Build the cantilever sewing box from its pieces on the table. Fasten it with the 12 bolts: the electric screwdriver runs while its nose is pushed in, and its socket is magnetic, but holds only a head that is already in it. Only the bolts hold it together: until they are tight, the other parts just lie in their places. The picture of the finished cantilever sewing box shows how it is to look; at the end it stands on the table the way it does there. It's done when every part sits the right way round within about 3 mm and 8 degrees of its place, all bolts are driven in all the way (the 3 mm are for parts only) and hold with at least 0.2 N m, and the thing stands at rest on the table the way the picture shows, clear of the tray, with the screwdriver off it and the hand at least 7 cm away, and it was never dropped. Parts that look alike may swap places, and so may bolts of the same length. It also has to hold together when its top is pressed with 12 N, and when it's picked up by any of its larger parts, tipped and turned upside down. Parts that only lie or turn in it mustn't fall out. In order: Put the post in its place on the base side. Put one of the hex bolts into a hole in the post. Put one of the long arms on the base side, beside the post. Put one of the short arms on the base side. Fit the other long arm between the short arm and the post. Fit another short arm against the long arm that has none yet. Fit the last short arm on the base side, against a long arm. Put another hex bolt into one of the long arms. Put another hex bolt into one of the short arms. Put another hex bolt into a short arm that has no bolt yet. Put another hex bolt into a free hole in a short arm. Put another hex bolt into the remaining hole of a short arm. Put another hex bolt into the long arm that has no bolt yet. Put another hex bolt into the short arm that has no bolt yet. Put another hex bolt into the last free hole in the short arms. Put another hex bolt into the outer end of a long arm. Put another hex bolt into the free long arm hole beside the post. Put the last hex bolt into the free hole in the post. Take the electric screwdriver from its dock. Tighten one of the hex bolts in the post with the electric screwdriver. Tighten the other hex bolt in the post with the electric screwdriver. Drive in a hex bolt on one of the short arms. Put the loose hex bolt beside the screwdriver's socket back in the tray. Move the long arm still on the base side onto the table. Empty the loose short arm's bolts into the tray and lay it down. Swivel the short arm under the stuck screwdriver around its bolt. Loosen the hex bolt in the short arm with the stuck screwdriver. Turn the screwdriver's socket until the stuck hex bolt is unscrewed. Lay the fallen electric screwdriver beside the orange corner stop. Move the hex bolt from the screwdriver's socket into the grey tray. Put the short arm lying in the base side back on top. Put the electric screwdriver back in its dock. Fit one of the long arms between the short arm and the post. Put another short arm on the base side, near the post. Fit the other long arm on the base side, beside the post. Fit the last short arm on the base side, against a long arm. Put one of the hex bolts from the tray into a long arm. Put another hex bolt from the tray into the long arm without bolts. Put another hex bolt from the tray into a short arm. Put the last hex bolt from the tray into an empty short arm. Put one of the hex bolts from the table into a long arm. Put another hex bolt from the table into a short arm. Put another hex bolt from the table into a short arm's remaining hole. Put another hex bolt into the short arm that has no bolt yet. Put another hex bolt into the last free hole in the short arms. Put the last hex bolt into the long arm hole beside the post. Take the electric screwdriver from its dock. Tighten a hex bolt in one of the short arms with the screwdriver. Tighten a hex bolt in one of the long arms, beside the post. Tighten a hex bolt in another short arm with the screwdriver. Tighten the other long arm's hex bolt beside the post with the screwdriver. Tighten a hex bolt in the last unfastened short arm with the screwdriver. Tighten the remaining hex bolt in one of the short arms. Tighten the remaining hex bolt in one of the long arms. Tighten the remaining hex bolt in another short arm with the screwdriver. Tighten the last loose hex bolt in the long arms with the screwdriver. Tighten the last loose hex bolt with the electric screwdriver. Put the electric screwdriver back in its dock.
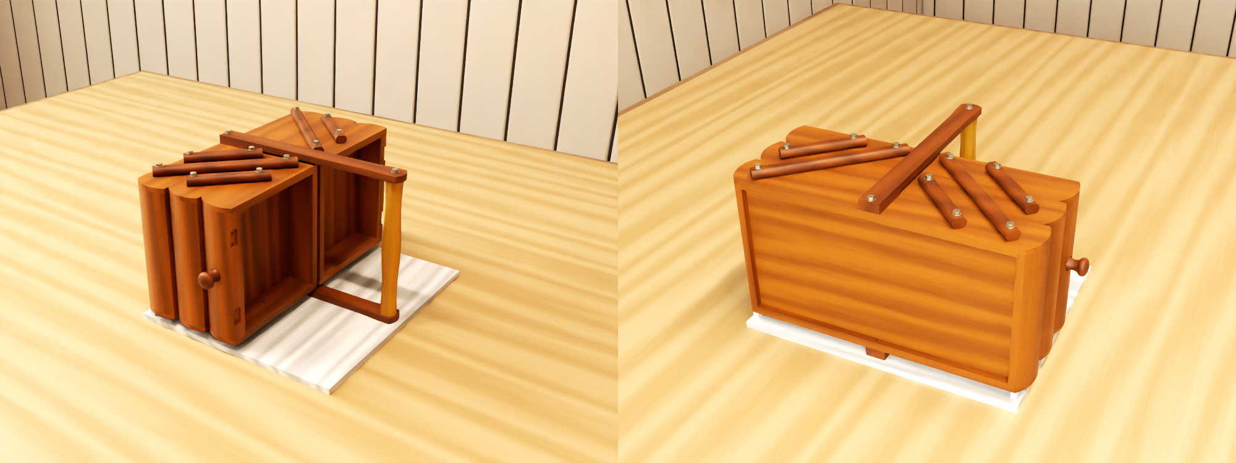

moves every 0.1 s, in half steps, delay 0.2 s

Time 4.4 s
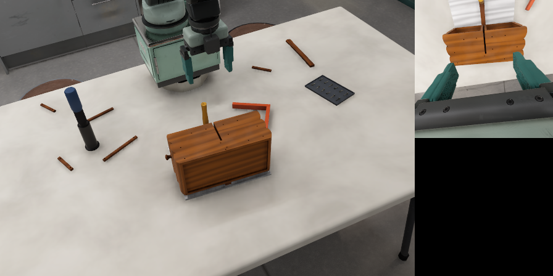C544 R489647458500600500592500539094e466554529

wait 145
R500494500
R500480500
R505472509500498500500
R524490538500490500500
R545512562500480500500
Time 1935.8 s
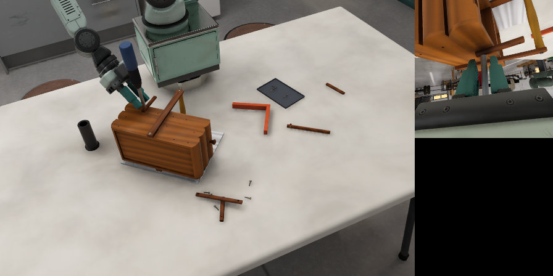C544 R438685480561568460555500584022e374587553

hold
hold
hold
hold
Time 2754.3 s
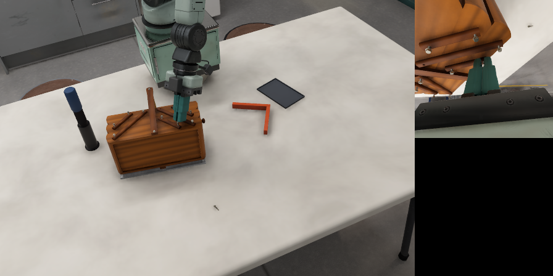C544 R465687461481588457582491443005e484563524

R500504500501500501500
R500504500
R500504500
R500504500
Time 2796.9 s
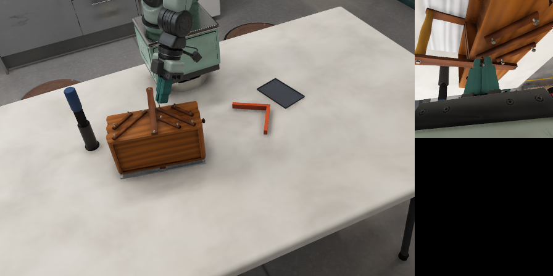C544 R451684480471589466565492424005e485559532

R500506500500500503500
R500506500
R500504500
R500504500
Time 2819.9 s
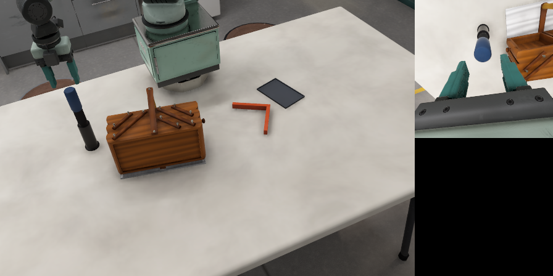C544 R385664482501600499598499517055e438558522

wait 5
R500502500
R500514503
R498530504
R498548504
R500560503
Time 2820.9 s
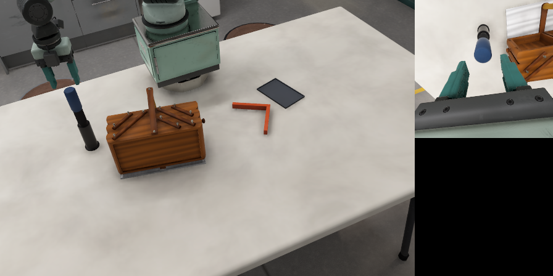C544 R385667483501600499598499517055e438559520

R499568501
R500568500
R500558500
R500544500
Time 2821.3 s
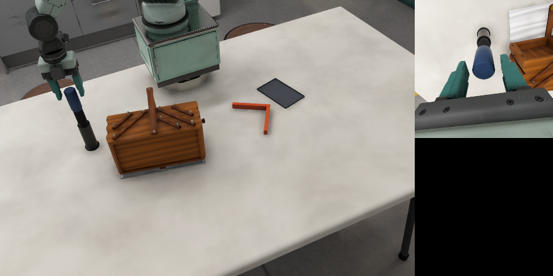C544 R385680483501600499598499517055e433565513

R500532500
R503524500500500500460
R500512500500500500460
R500502500500500500460
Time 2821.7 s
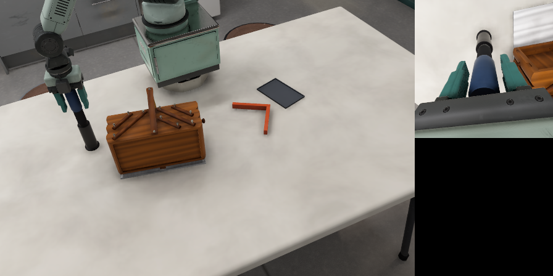C544 R385689483501600499598499517055e430568510

R500500500500500500460
hold
hold
hold
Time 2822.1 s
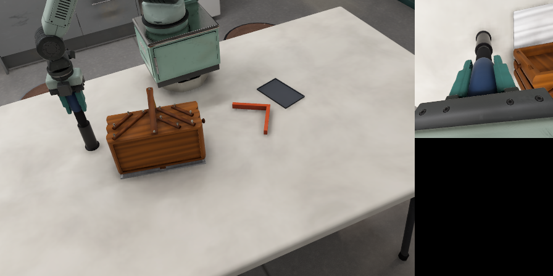C544 R385690483501600499598499517034e429569510

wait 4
Re472490523
hold
hold
R500488500
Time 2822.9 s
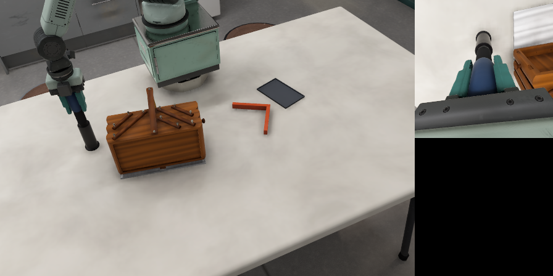C544 R385690483501600500598499517034e427568511

R499472499
R500448500
R500430500
R501422499
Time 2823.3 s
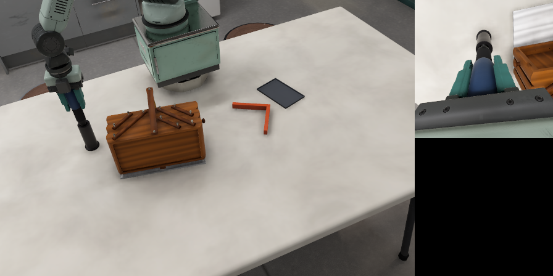C544 R385684483501600499598499517034e428564515

R503420497
R511418495
R520420492
R534422484
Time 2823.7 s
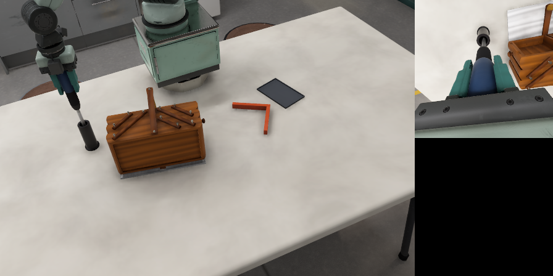C544 R386667483501600499598499517034e434557524

R546426479
R559430475
R569438474
R579450473501500501500
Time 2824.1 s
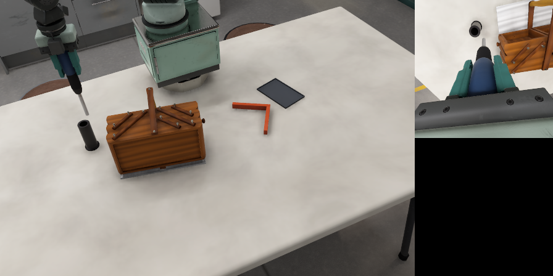C544 R396651479501600499598499517034e442551533

R580464474
R584480476
R581498482
R571510488
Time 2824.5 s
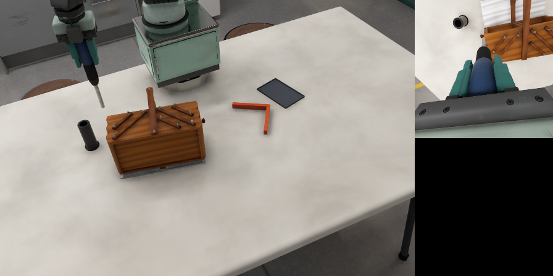C544 R414643473500600500598500517034e448549539

R560512494
R537514496
R513518499
R503514500500500500500
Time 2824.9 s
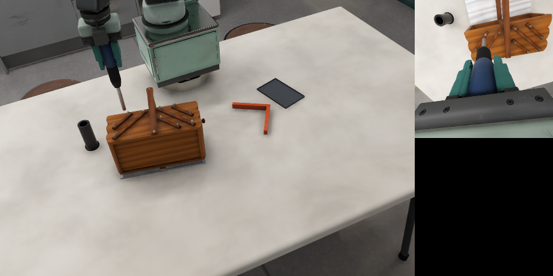C544 R426646472500600500598500517034e451548539

hold
hold
hold
hold
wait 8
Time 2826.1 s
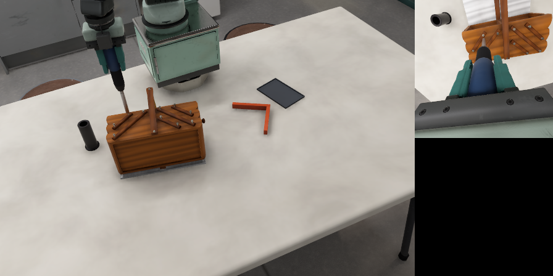C544 R427648472500600500598500517034e451549539

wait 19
R497498500
R487498501
R477498502
R472500502
R474502502
R483508502
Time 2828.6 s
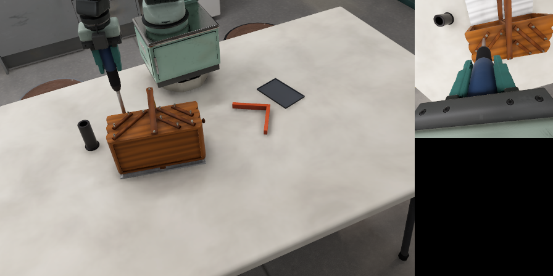C544 R423648472500600500598500517034e450549538

R490512501
R494514500
R494512500
R497508500
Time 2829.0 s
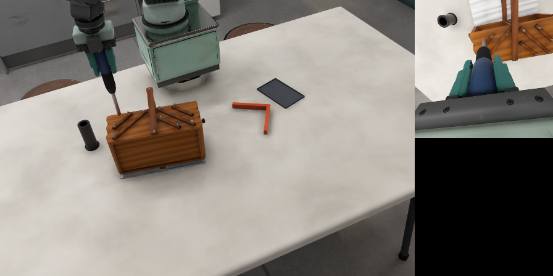C544 R420651472500600500598500517034e449550536

R499506501
R500506500
R500504500
hold
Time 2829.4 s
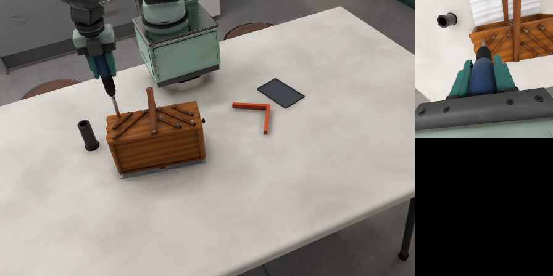C544 R419653472500600500598500517034e449550535

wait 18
R500500500
hold
R500500500
hold
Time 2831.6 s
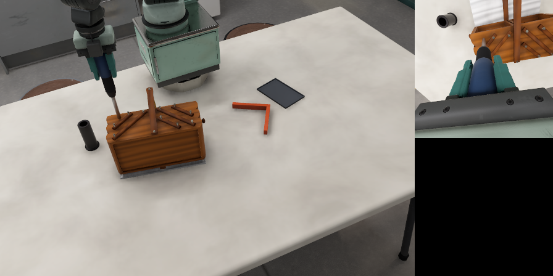C544 R419653472500600500598500517034e449550534

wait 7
Re491498505
hold
hold
hold
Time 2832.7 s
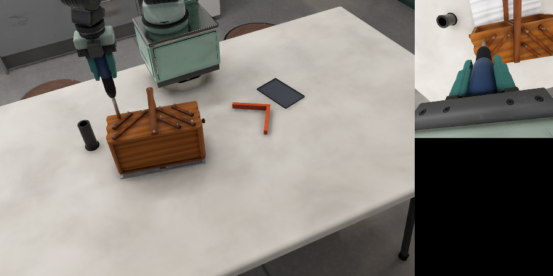C544 R419653472500600500598500517034e448550535

hold
hold
R500500500
hold
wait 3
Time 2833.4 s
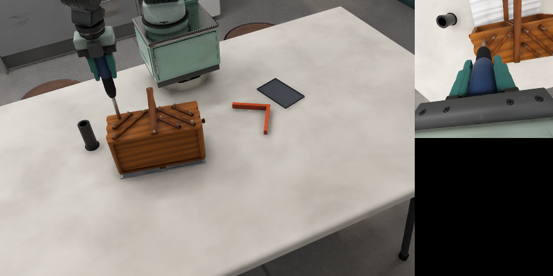C544 R419654472500600500598500517034e448550535

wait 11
R500500500
hold
hold
hold
hold
hold
hold
hold
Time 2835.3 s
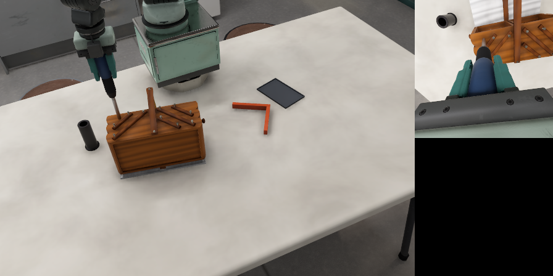C544 R419654472500600500598500517034e448550534

hold
hold
hold
hold
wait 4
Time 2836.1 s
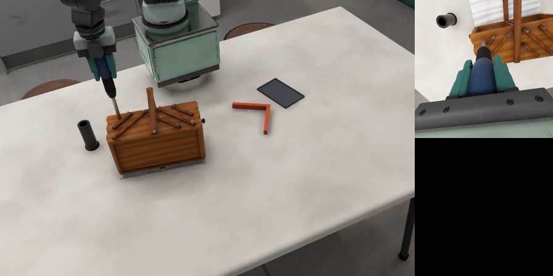C544 R419654472500600500598500517034e448550535

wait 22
R500488500
R500476500
R503468500
R506468503499500499500
R518478505494500497500
R532492508492500494500
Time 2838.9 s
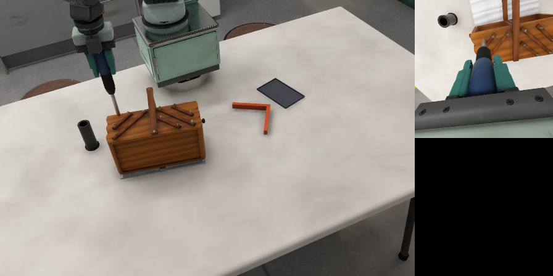C544 R420649473500600500598500517034e448549538

R527502508492500494500
R513506505
R507506502
hold
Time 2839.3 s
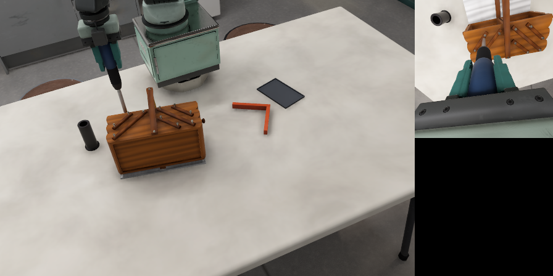C544 R425648474504600494598497517034e448547543

hold
hold
Re491498505
hold
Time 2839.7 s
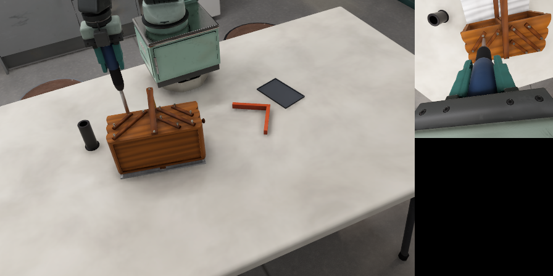C544 R425648474504600494598497517034e449547542

hold
R500498500
hold
hold
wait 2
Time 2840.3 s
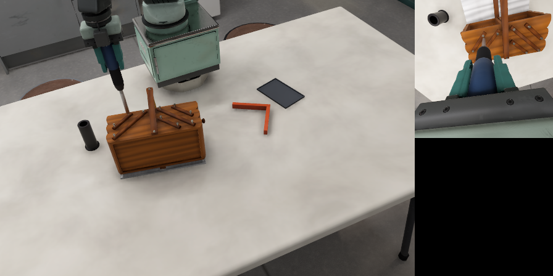C544 R425648474504600495598497517034e447547543

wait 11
R499498501
R500498506
R500500508
R498500510
R497498508
R498498504
